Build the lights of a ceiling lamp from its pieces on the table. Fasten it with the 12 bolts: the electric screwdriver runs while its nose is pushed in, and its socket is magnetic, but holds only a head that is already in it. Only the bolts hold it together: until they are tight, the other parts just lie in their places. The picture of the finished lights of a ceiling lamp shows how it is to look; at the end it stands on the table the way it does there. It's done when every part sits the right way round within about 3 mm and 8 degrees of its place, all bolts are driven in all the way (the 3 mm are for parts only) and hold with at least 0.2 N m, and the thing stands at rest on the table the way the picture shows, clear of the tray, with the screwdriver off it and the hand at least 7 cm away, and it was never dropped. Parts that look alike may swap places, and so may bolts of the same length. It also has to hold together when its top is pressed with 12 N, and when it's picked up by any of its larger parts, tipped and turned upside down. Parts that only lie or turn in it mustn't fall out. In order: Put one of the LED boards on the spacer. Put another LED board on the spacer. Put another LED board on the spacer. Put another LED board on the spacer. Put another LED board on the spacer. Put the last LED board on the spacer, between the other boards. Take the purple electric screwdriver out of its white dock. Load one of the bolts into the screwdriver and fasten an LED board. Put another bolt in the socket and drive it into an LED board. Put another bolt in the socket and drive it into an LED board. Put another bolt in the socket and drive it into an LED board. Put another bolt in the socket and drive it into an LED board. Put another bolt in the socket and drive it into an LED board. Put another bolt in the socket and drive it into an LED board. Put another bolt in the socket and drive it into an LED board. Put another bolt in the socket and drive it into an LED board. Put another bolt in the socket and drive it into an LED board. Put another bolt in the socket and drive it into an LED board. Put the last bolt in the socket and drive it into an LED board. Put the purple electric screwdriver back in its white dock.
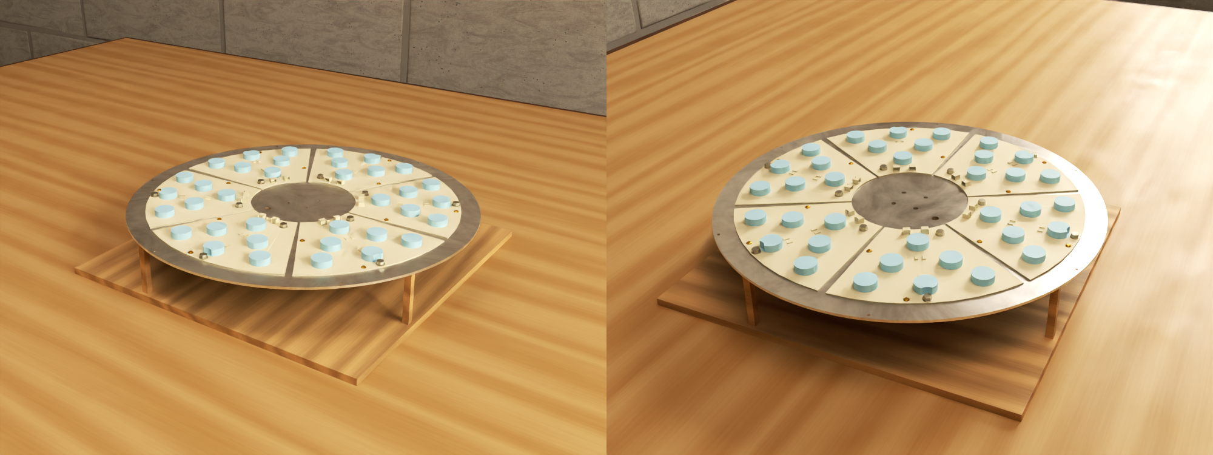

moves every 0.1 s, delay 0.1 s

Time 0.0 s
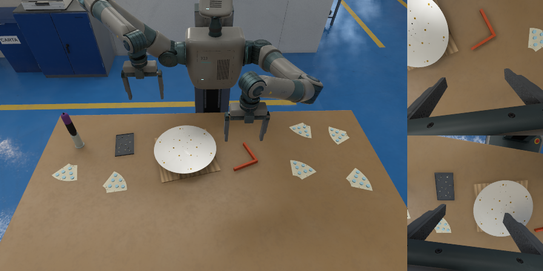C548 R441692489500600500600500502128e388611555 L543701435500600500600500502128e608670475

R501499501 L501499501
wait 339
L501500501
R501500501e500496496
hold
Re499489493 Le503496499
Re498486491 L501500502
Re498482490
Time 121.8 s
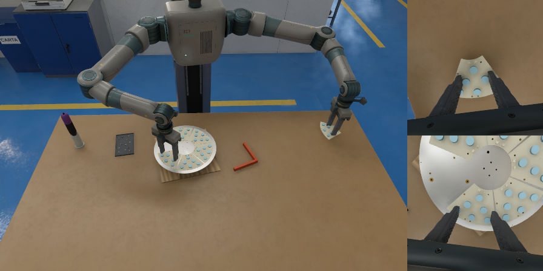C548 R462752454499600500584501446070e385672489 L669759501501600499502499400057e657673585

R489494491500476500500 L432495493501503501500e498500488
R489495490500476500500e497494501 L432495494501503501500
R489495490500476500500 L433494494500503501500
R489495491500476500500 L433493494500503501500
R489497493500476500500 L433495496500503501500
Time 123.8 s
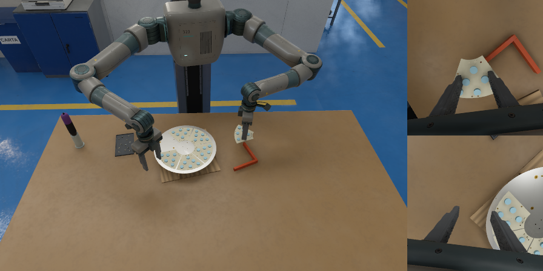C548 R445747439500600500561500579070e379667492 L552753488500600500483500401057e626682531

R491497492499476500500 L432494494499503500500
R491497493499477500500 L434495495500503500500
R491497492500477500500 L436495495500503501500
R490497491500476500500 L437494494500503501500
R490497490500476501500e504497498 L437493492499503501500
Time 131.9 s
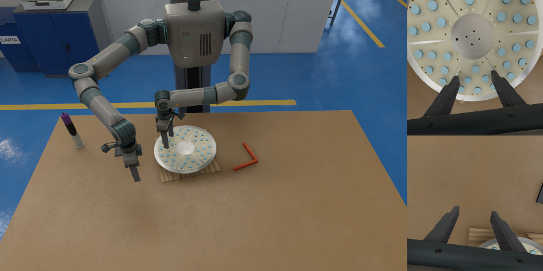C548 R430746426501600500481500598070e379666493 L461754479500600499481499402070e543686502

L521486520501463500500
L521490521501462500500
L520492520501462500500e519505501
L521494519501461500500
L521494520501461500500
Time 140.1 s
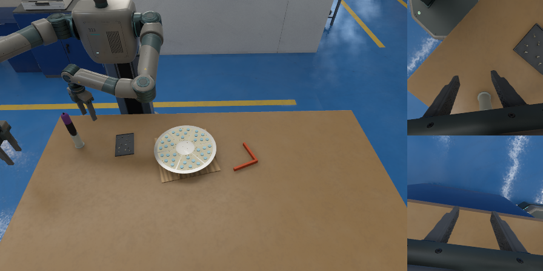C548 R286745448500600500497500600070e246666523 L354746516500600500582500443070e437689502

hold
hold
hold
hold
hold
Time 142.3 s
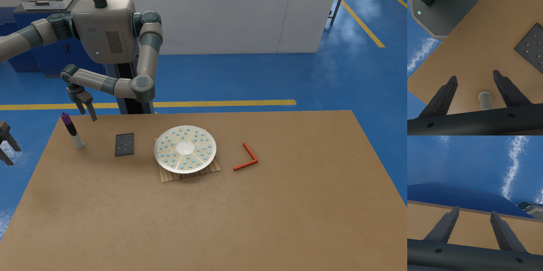C548 R285746448501600500497500600070e246666523 L353746516500600500582500443080e436689502

L494485488500497500500
L490485480500495500500
L485488469500492500500
L481490461499490500500
L480494458499491500500
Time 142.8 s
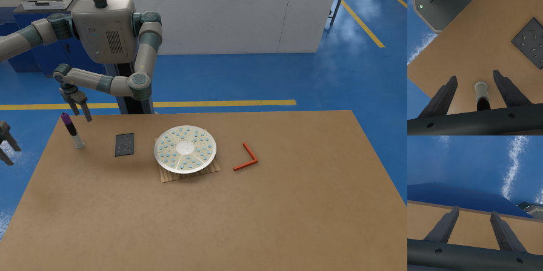C548 R285745448500600500497500600070e246666523 L349740507500600501586500449080e433685501

L481496460499494501500
L485498465
L489498470
L494499481499499500500
hold
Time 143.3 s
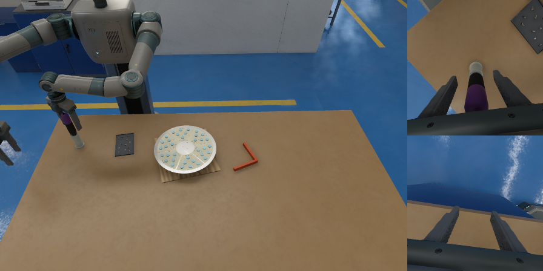C548 R285746448500600500497500600070e246666523 L341739491500600501589500455080e425682501

hold
hold
L501498501
hold
hold
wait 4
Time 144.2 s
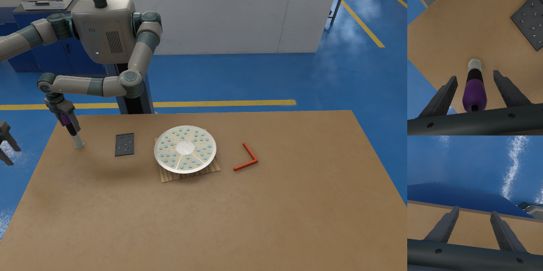C548 R285746448501600500497500600070e246666523 L340739489500600500590500456080e424681501

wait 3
L500499500
L500499500500500500460
L499499500500500500460
L500499500500500500460
L501499500500500500460
hold
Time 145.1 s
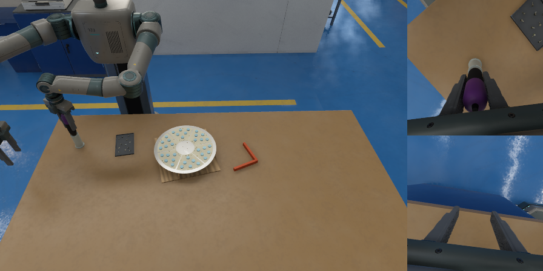C548 R285746448501600500497500600070e246666523 L340739489500600500590500456035e423681501

hold
hold
hold
L501499501499500500500
hold
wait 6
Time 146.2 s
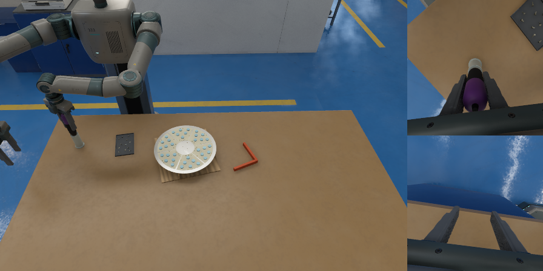C548 R285746448501600500497500600070e246666523 L340739489500600500590500456035e423681501

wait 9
L501495500
L501487500
L501473500
L501456501e498472497
L501445502e500454496
Re503501498 L502437502e500446497
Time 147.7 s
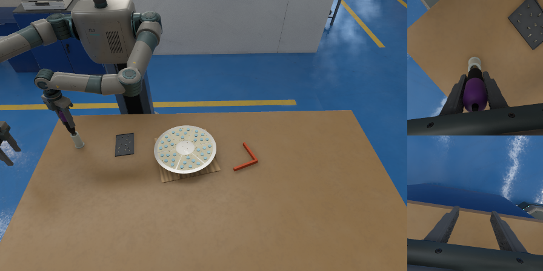C548 R285746448500600500497500600070e245666523 L340732489500600500590500456035e423676501

L506439501500501500500e504442500
L511448500e509451501
L523464499500503500500
L536478497500506500500
L549489495500509500500
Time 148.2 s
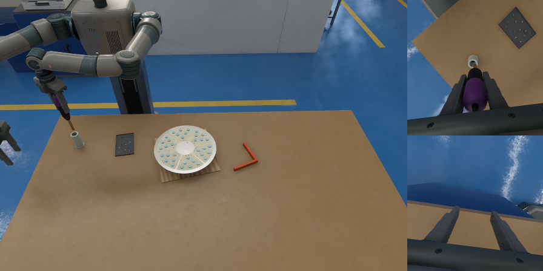C548 R285745449501600500497500600070e246666523 L343709488500600500589500454035e427654500

L558496495500511500500
L562499496501513500500e558498504
L564500497501514500500e560490508
L565498496500515499500
L566496496500517499500
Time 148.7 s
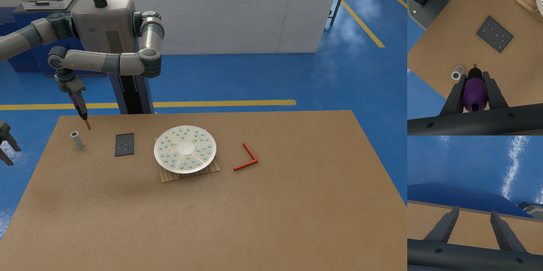C548 R286745448501600500497500600070e246665523 L368707485500600500580500440035e450653501

L567496495500518499500
L566497494500518500500e555505518
L566499495500518500500
L565498496500519500500
L565498497500519499500
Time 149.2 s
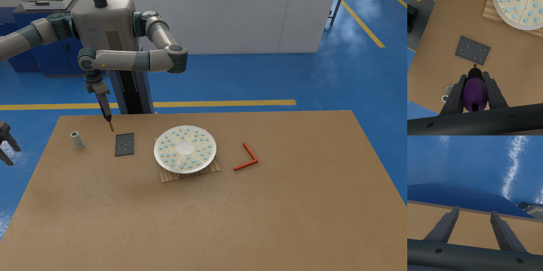C548 R285746448501600500497500600070e245666523 L397706482500600500561500421035e477654508

L565498497500519499500
L565499497500519499500e544505528
L565500496500518500500
L565500495500518500500
L564498494500517499500
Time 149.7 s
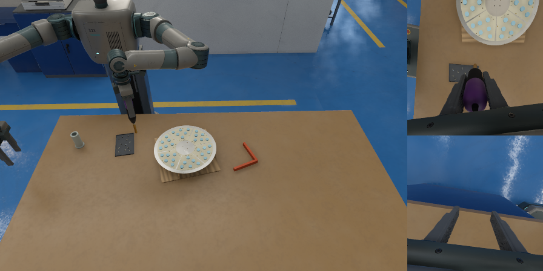C548 R286746448500600500497500600070e245666523 L425707480500600500535500406035e498657520

L563498494500516499500e532503528
L561498494500515499500
L560498494500513500500
L559499495500512499500
L555499495500509499500
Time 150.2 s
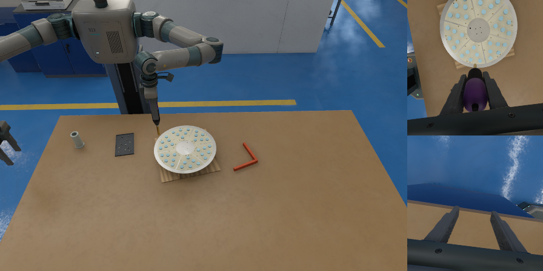C548 R286745448500600500497500600070e245666523 L453707476500600500512500401035e513658533

L546499496499506499500
L533499497
L517498499
hold
hold
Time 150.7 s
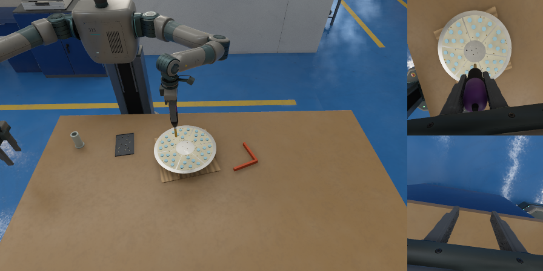C548 R286745448500600500497500600070e245666523 L471707473500600499503499400035e520660540

hold
hold
L500498501
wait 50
R504499503
R512500506500501500500
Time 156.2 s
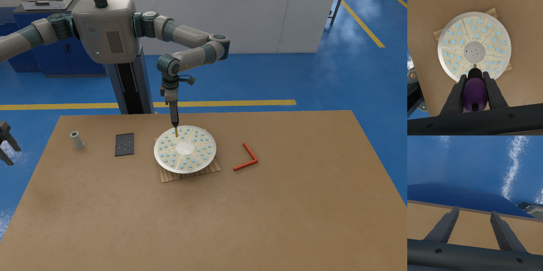C548 R286745448500600500497500600070e245666523 L472707473501600499503499400035e520660540

R525502512500503500500
R539503518500506500500
R551505523500510500460
R558507527500513500460
R560510530500515500460e520505485
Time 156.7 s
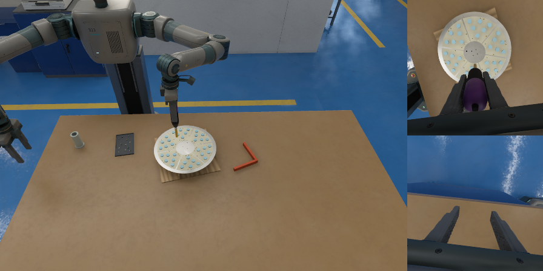C548 R298747453500600500504500600056e248667521 L472707473501600499503499400035e520660540

R561511531500516500479
R561511531500518500500
R561510529500519499500
R560510527500520499500e533508480
R560509527501521499500 Le498497498
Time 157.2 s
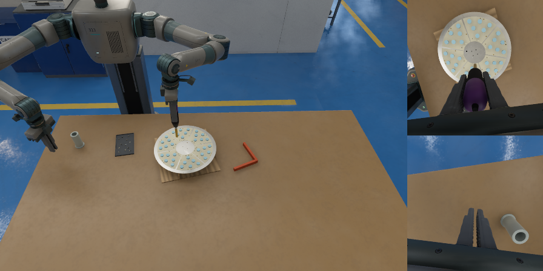C548 R326752466499600499529501596007e257669514 L472708473501600499503499400035e520660540

R559509527501522500500
R558507527500522500500
R557507527500521500500
R558508527500520499500
R560509528500519499500
